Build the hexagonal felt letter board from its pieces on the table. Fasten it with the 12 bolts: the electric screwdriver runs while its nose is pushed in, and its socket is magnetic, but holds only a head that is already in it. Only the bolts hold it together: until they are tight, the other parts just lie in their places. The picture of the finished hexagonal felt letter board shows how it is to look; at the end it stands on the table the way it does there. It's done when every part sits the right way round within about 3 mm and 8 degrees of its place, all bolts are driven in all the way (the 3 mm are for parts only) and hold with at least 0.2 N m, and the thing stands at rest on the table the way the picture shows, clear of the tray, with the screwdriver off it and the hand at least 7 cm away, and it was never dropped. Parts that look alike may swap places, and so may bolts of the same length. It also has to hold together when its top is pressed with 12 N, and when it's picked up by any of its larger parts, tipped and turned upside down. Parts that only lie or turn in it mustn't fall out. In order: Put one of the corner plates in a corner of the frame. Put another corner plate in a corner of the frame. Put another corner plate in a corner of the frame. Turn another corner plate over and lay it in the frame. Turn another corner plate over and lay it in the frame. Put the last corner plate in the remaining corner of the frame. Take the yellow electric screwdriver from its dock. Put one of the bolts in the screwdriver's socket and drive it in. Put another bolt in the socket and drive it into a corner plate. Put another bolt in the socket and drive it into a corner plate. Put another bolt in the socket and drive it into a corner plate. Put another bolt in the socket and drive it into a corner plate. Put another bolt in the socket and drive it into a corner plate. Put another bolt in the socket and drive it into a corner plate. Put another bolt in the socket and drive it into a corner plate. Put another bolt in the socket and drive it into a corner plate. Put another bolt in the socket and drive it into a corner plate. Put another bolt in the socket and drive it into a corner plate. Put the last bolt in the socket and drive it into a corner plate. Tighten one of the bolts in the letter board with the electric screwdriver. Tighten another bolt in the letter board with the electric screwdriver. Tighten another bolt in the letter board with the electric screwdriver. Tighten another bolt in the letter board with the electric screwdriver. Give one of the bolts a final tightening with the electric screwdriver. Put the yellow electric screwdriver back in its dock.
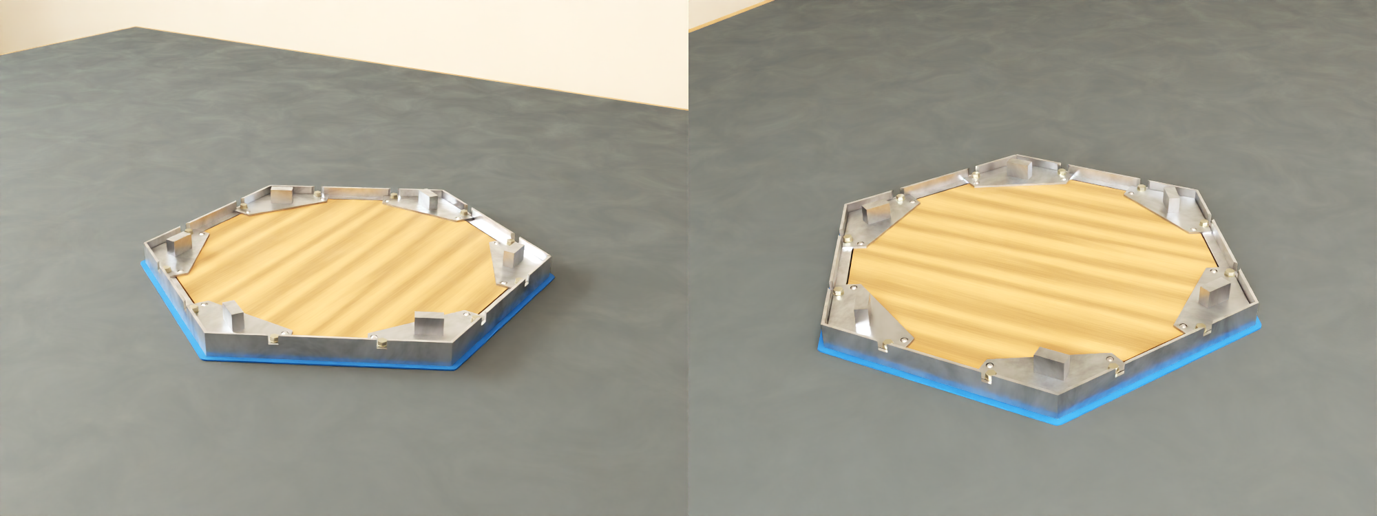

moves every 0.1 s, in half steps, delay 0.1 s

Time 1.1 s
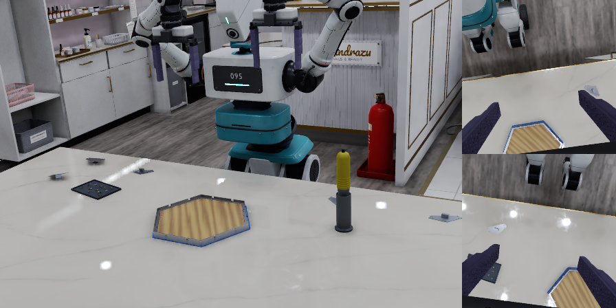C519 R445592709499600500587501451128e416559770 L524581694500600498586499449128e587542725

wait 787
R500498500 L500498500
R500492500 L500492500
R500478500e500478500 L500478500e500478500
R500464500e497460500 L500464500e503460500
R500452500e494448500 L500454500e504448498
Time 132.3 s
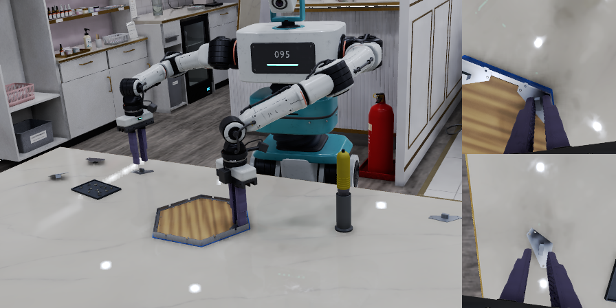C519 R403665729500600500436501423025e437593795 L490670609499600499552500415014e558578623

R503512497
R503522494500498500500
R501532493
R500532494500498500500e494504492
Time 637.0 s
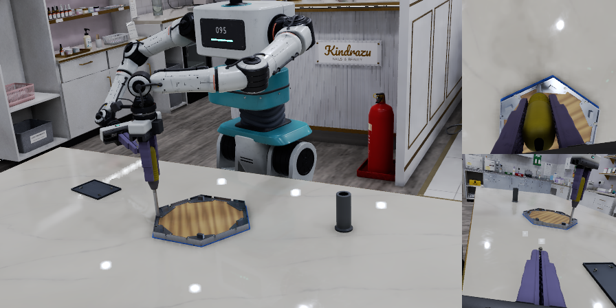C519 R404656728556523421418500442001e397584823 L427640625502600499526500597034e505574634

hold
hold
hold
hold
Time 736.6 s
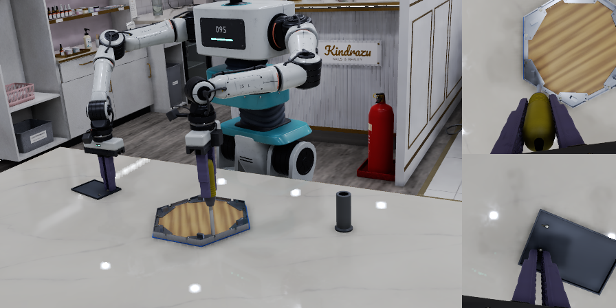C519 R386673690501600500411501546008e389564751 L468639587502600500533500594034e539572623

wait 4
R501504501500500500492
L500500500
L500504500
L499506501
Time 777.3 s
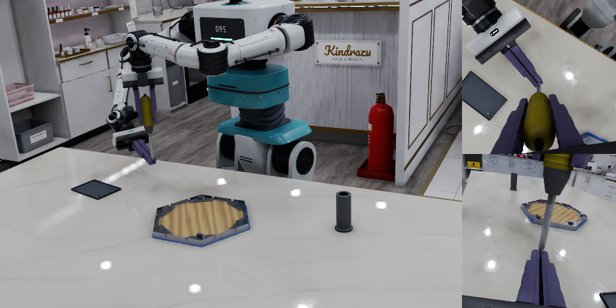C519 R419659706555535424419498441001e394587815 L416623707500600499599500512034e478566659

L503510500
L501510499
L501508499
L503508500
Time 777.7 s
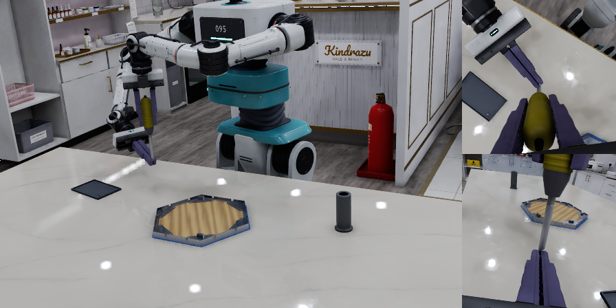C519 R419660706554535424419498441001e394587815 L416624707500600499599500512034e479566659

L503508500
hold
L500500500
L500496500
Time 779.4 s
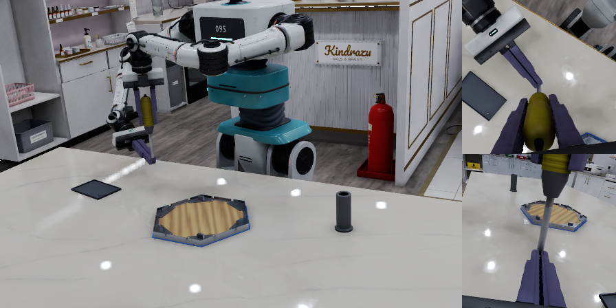C519 R419659706555534423419498441002e394587815 L416623707500600499599500512034e479566659

hold
hold
hold
hold
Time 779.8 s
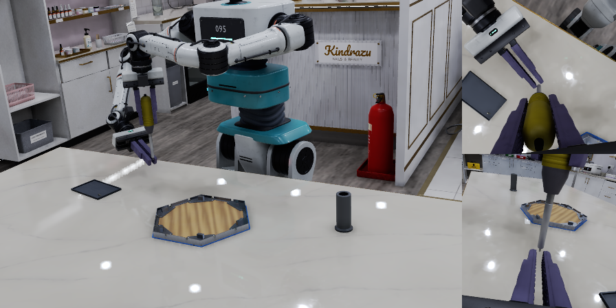C519 R419659706555534424419498441007e394588815 L416623707501600498599500512034e479566659

hold
hold
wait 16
R495500509 L500490500
R488502519503502500500 L501480499500498500500
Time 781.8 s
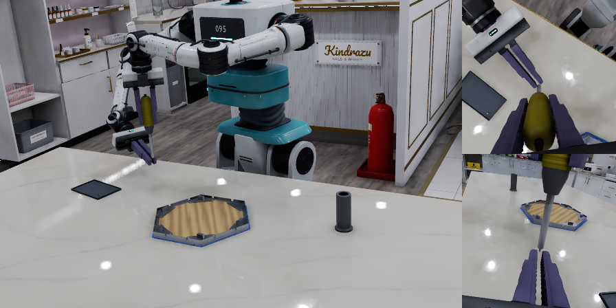C519 R419659706555534424419498441007e394587815 L416623707501600498599500512034e479566659

R481504529512506492500 L511476488500494500500
R477504534523510483500 L523478472500492500500
R476500532533514479500 L535486456500490500500
R477494525539520476500 L544496446500486500500
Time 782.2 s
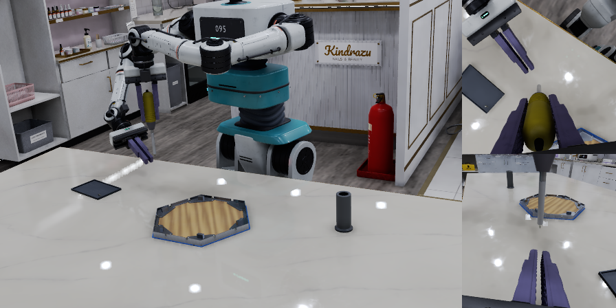C519 R415660713554539425416512447007e394584818 L419618702500600498599500517034e480564656

R478494504543522474500 L550504440500486500500e549504444
R478498483543524474493 L550506437501486499500
R480502471541526476500 L552508434500484497500
R482506470541528476500 L555508434500484497500
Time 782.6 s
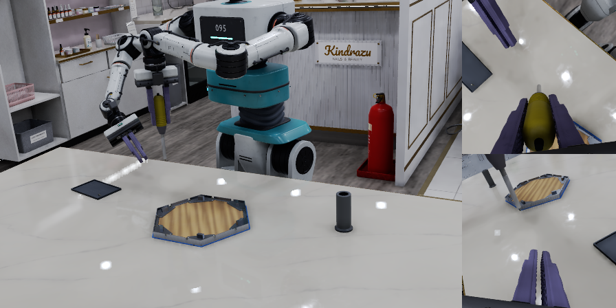C519 R411659713550552430414542470007e391577817 L430619688500600499596500527034e491566643

R480506471540530477500e477478460 L552506434500484500500
R480506471540532477500 L552508434500482500500
R482506472539532479500 L554508435499482499500e568502462
R482508475539534479500 L555506437499482499500
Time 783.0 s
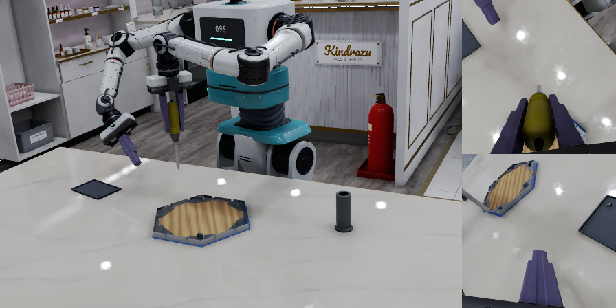C519 R407659706545563437421561505000e387573809 L441622673500600499592500540034e506569633

R482508475537536480500 L557506435500482497500
R480506474537538483500 L558508434501482499500
R480506474537538483500 L557508432500482500500
R481506477536540484500 L554506433499482499500
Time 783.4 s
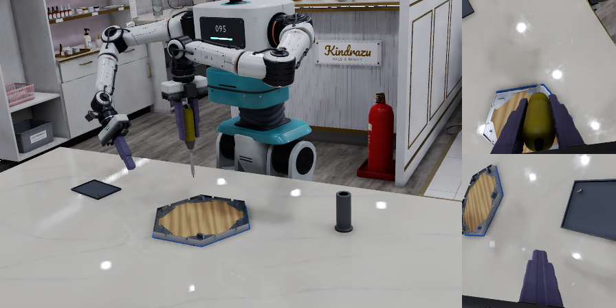C519 R403660700539574445437565543000e383566798 L454624658501600499585500552034e522570626

R479506478535540486500e493472445 L552506434499482499500
R479504478533542487500e498482452 L552506437500482500500e572492490
R481504477533544487500e499484453 L552506437500484500500
R482502475532544489500e501486449 L552506437500484500500
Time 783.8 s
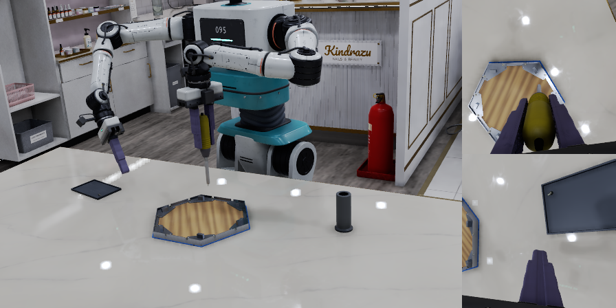C519 R399661695532583454462556574000e381560786 L465625643501600499578500563034e539570623

R483504477531546490500e502490450 L552508437500484497500
R483504477529546492500e504492452 L551508436499484499500
R483504477528546493500e506498452 L552508437499484499500
R481504477527548495500 L552510437500484500500e557494509
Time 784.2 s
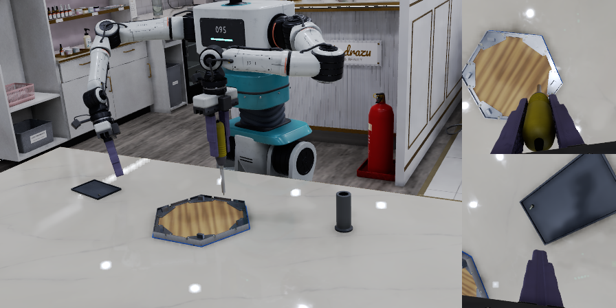C519 R395662689525590464495538592000e382558775 L477627628501600499569500572034e553568623

R481502477527550495500e509498451 L550512440500484500500
R480500474525550496500 L546512444499486501500
R481510480525548499500e515506446 L539522457499490499500
R479504473523548502500e516508447 L527524465499492499500
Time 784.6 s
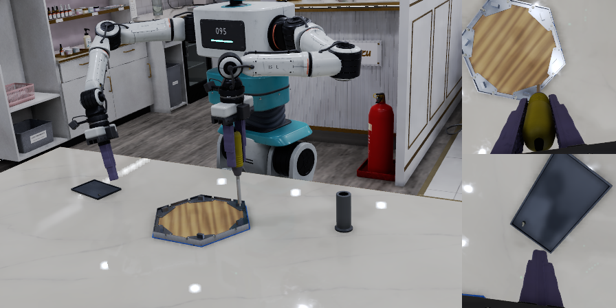C519 R391663683517595475531519593000e384558764 L487631615501600499561500579034e565568625

R479508475523550502500 L516524479499494499500
R478508474521552503500 L508518491500496500500
R476508473520552505500 L504508498
R478510474519550506500e530524446
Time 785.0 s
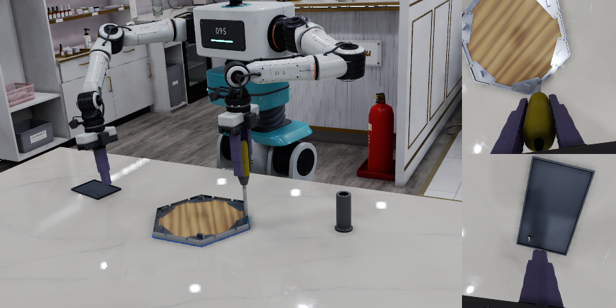C519 R385664676508599487564504577000e388559752 L490636611502600499558500582034e568569626

R482518478517546508500 L499498501e500494500
R485524484514540508500e535530453
R490516488509530508500 Le499490501
R496518496506518505500
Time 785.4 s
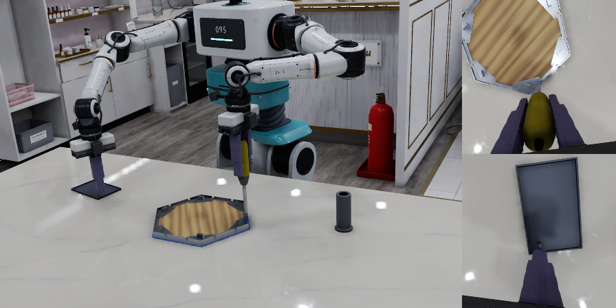C519 R381668672501600498585500552000e395564740 L490636611502600499558500582034e568567626

hold
R499500499499502501500
hold
R500500500500500500500
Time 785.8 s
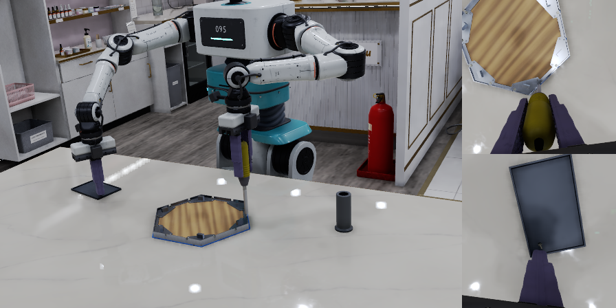C519 R380670671499600499588501547000e398566737 L490636611502600499558500582034e568568626

hold
hold
hold
hold
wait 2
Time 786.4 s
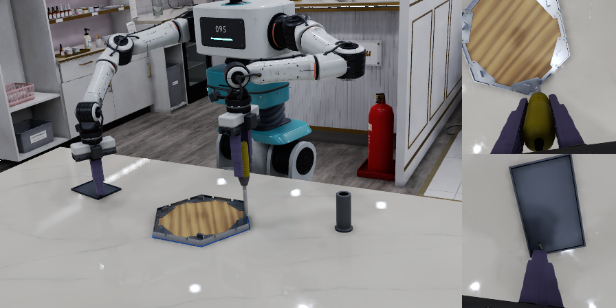C519 R380670671499600500588501547000e398567737 L490636611502600499558500582034e568568626

hold
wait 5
R500502500
R500504500
R500508497
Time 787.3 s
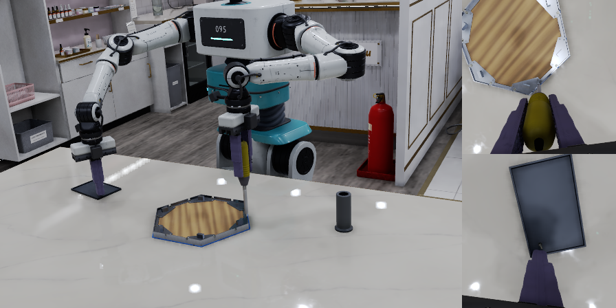C519 R380670671499600500588501547000e398567737 L490636611502600499558500582034e568568626

R499508499
R497506503
R496504507
R495502512
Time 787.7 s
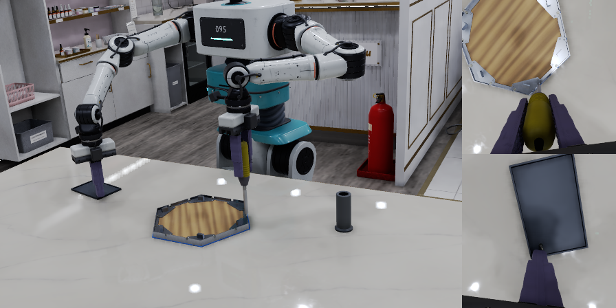C519 R380671671499600500588501547000e398568736 L490636611502600499558500582034e568568626

R493500513
R491500513
R492502514
R492500514
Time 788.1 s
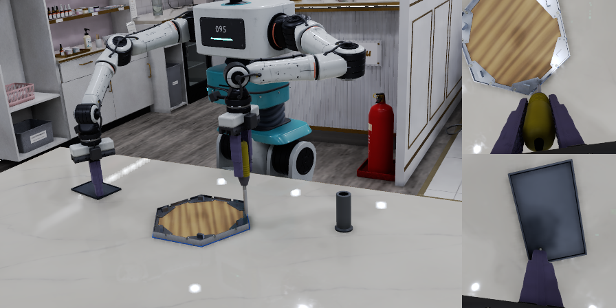C519 R378672674499600499588501547000e397567739 L490636611502600499558500582034e568568626

R493502513
R495498509500498500500
R497492506500494500500
R499488501500488500514
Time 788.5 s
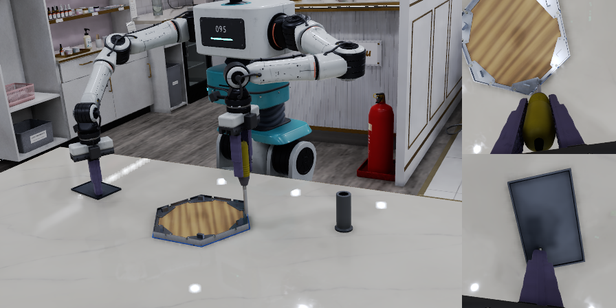C519 R377671676499600500588501548000e395566741 L490636611502600499558500582034e568568626

R501490499500476500509
R503494500500466500500
R504494501500462500500 L500498500
R503496503500462500500
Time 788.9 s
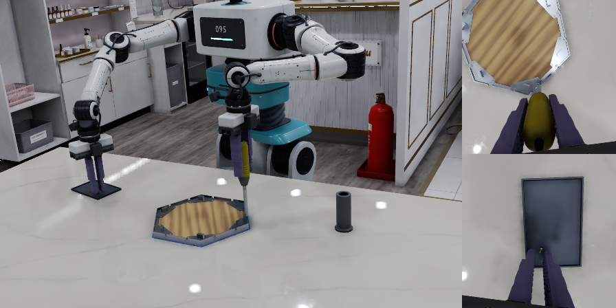C519 R378670676499600499576501565010e394565742 L490636611502600499558500582034e568568626

R504500504500464500500
R507502504501468499500
R504502504500476500500
R501502501500486500500
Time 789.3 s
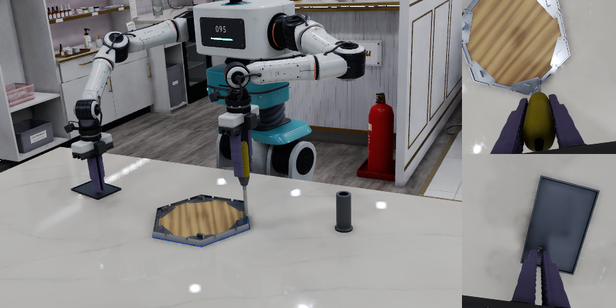C519 R379669677500600500557500582008e394565743 L490636611502600499558500582034e568568626

R499502501500494500500
hold
R500500500
hold
hold
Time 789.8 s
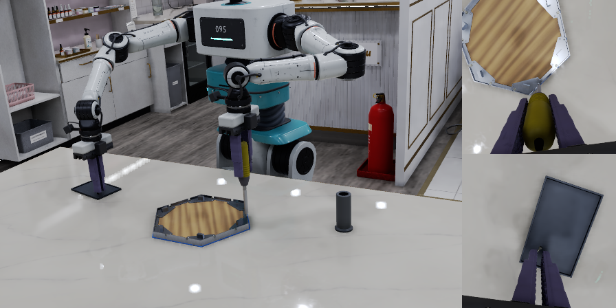C519 R379670677500600499553501585008e393565743 L490636611502600499558500582034e568568626

hold
hold
hold
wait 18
R500500500500504500500
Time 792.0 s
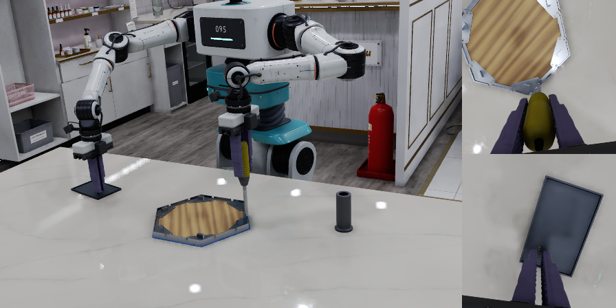C519 R379670677500600499553501585008e393565743 L490636611502600499558500582034e568568626

R500500500500510500500
R499500499500520500500
R497498497500534500500
R497498497500546500500
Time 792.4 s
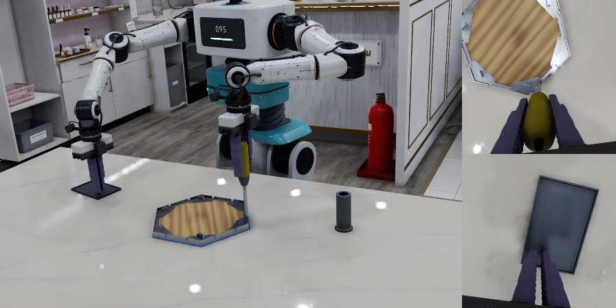C519 R379670677500600499563501578008e394565743 L490636611502600499558500582034e568568626

R496500496500548500500
R497500497500542500500
R499500499500530500500
R499498499500516500500
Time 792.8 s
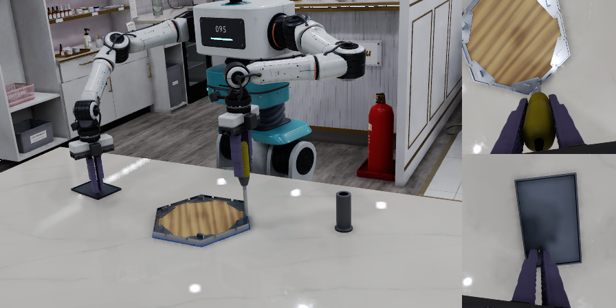C519 R378670676499600500585501553008e394565742 L490636611502600499558500582034e568568626

R500500500500506500500
R500500500
hold
hold
hold
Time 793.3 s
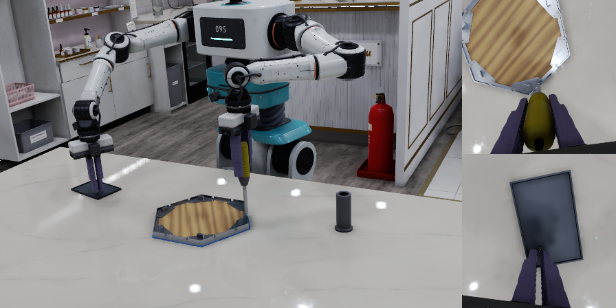C519 R377669676499600500587501549008e394565741 L490636611502600499558500582034e568568626

hold
hold
hold
hold
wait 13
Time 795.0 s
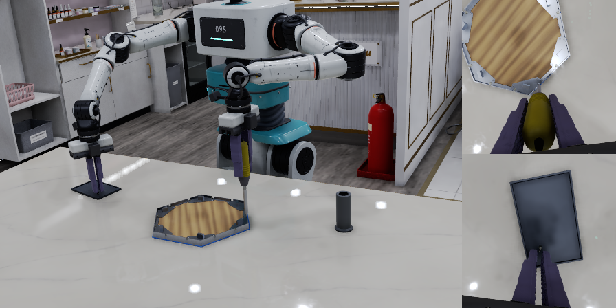C519 R377669676499600500587501549008e394565741 L490636611502600499558500582034e568568626

hold
hold
hold
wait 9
R501506499 L499500501
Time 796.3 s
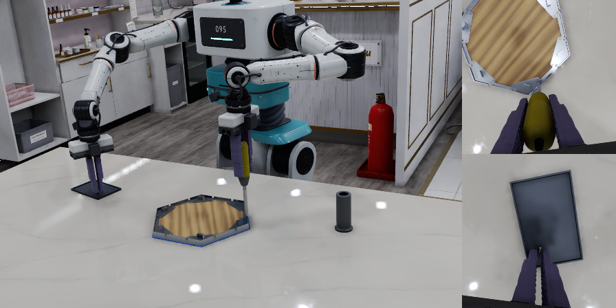C519 R377669676499600500587501549008e394565741 L490636611502600499558500582034e568568626

R501516499 L494502503
R501520499 L494504503
R501516499 L496506502
R501510499 L499504501
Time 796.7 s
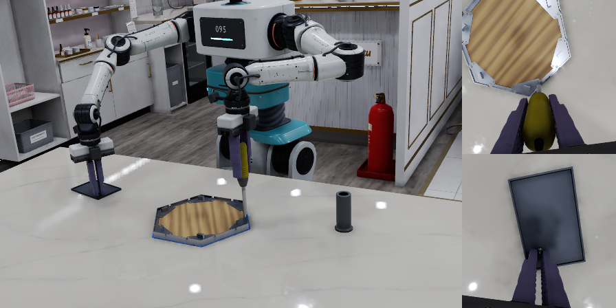C519 R378673676499600500587501549008e395567740 L490637612502600499558500582034e567569626

hold
hold
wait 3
L500500500
hold
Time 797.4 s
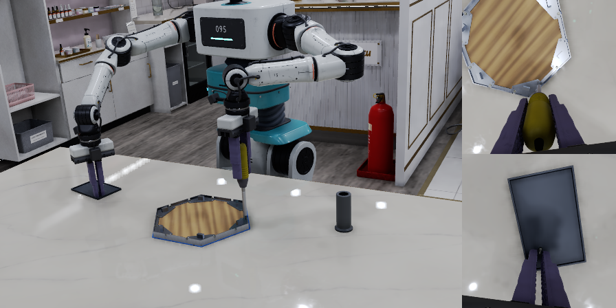C519 R378673676499600500587501549008e396568740 L490638612502600499558500582034e567569626

L499502499
L499504499
L501506499
hold
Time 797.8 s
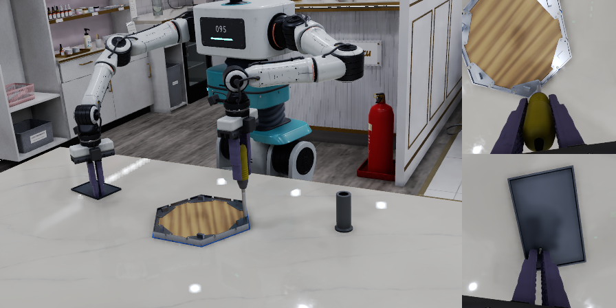C519 R378673676499600500587501549008e396568740 L489639612502600499558500582034e567569626

hold
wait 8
R500504500500500500492
L500502500
L500506500
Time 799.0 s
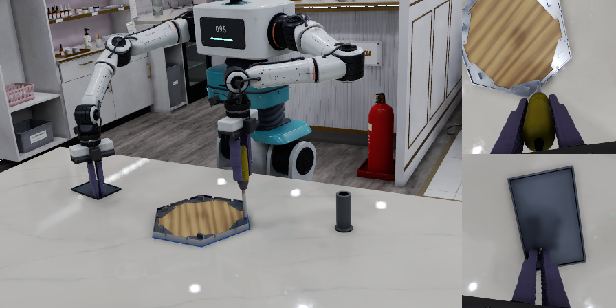C519 R378673675499600500587501549008e396568740 L490639612501600500558500582034e568570626

L500508500
L500508500
hold
L500508500
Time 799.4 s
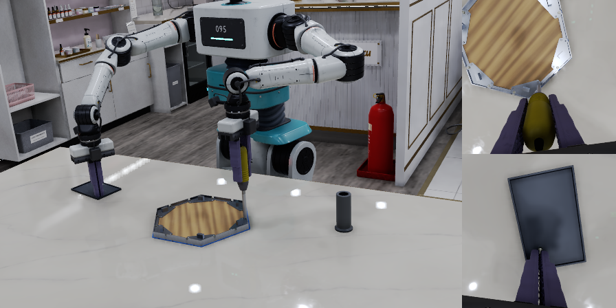C519 R378673675499600499587501549002e396568740 L490640612501600499558500582034e567570626

hold
hold
hold
hold
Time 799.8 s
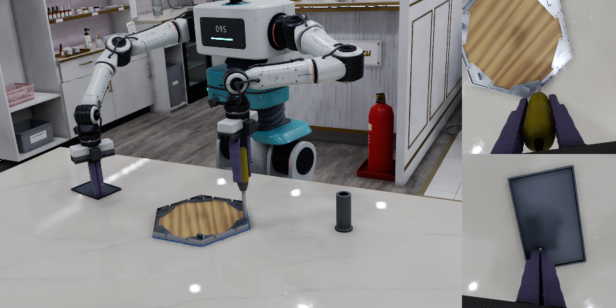C519 R378673675499600500587501549002e396568740 L489640612502600499558500582034e567570626

L500508500
hold
hold
L500506500
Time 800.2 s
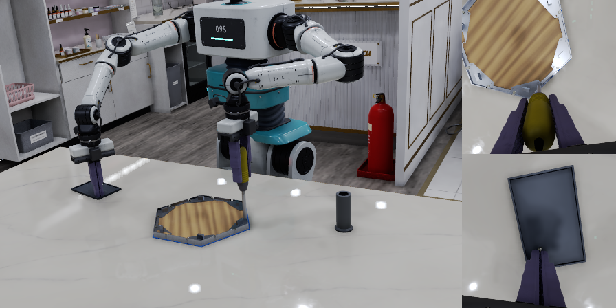C519 R378673675499600500587501549002e396568740 L489640612502600499558500582034e567570626

hold
hold
R500498500 L500506500500496500500
R500488500 L500508500500492500500
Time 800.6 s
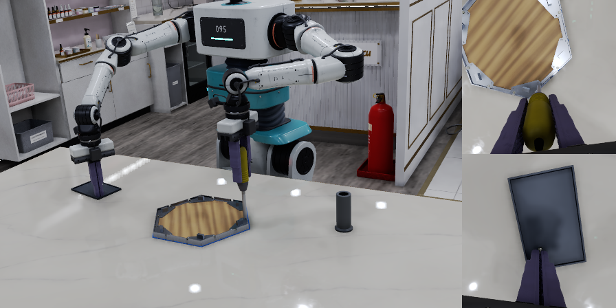C519 R378673675499600500587501549002e396568740 L489640612502600499558500582034e567570626

R500476500494490497500 L500508500500488500500
R501470501490474493500 L500506500500484500500
R504468504486462492500 L500506500500482500500
R509470508484454491500 L500508500499482501500
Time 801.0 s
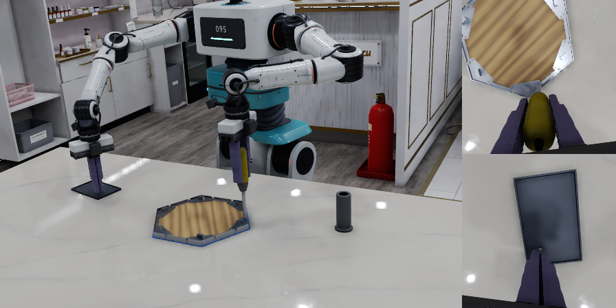C519 R378668676501600496582501557002e393565744 L489640611502600499551499586034e567570626

R511472515481452494500 L501508499499482501500
R514480521479452494500 L501506499500482500500
R515488525479452494500 L501508499500482500500
R514492526479452497500 L500508500500482500500
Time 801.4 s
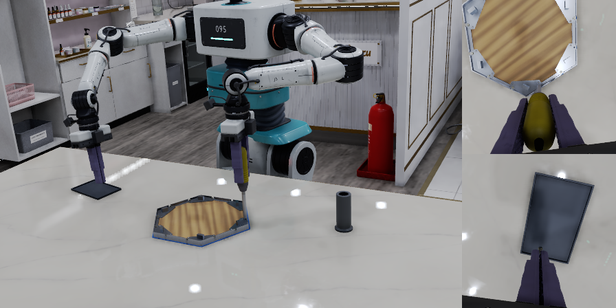C519 R381662679510598483557508582002e386561757 L490640611502600500538499592034e567571626

R514494526477454498500 L500508500499480501500
R515496525476454500500 L501508499499480501500
R514498523475454501500 L501502499500484500500
R512498522473454503500 L499498499500488500500
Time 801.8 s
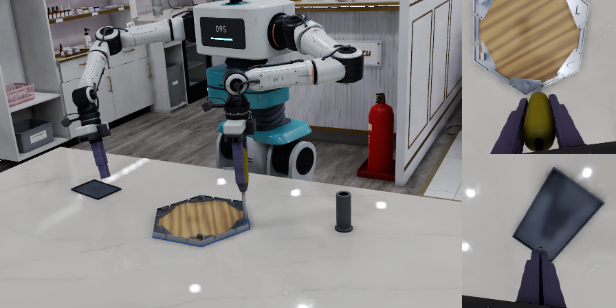C519 R385660686519594472525523594002e382563771 L490641610502600500525500597034e567571626

R512498525473456503500 L500498500
R512498525472456504500
R514498523469456507500
R514498523468458508500
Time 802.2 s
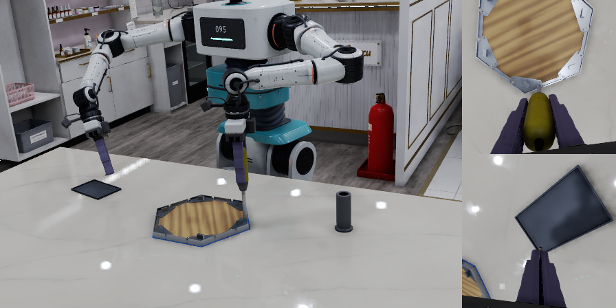C519 R388660692528588461492542590001e382568784 L490640610502600500520500598034e567571626

R514498523469460510500
R514498523468460511500
R512498522467460513500
R514496523465462511500
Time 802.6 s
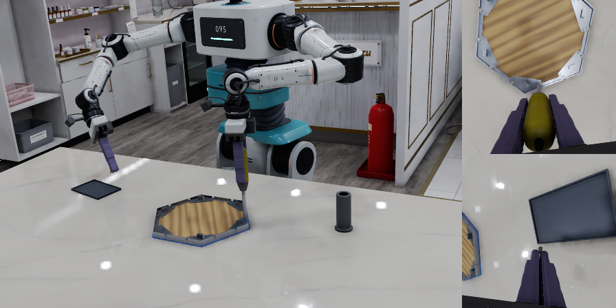C519 R391660698535580451463560571001e383573795 L490640610502600500520500598034e567571626

R514496523465464514500
R514496523464464516500
R514496523463466517500
R514496523463468517500
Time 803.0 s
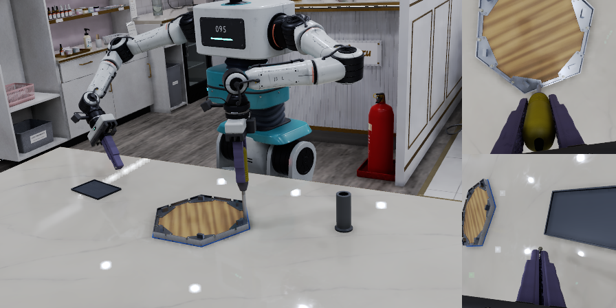C519 R394659703542570442440569540001e386577805 L490640610502600500520500598034e567571626

R514494523461468519500
R512494525460468520500
R511494526460472520500
R514494526461474521500e512508522
